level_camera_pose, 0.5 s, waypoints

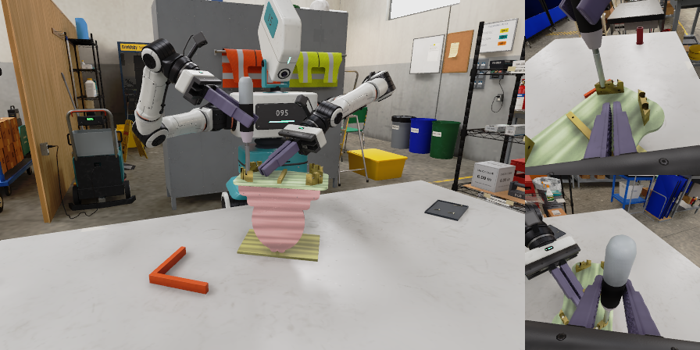R -30 83 763, 81 55 -19, -23 0 -97, 32. L 7 214 811, -70 49 -52, -60 0 80, 4. Base. Camera 409, 0 27 96, 100 0 0
R493521441581555481477500403032 L502554453430549448440500580004 B500500500

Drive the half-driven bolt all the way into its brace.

R493523440581556482477501403000 L502555453431550448440500580007
